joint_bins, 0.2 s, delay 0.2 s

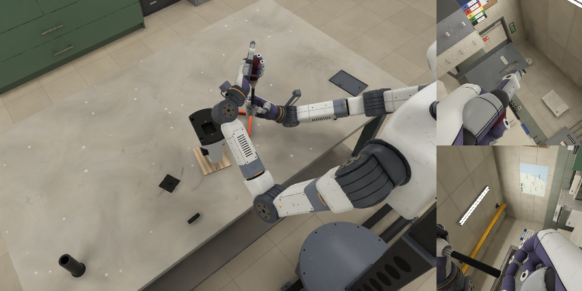R joints 41 5 -70 53 24 54 128, 559 143 228, -28 77 58, 96 26 13, 0, tips 18 40 106, 19 53 107, 6 44 68, -10 42 60, -21 40 55. L joints 28 15 -2 101 106 -64 35, 535 85 425, -35 -92 18, -93 32 -15, 0, tips 68 -94 79, 22 -39 76, 5 -35 71, -11 -31 65, -29 -43 73. Torso joints 719. Base. Camera -72 686 1165, 49 -30 -81, -59 -80 -6

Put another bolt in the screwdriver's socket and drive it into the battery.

122 130 134 138 132 119 118 0 128 128 128 128 128 128 128 128 128 128 128 128 128 128 128 128 128 128 128 128 128 128 0 128 128 128 128 128 128 128 128 128 128 128 128 128 128 128 128 128 128 128
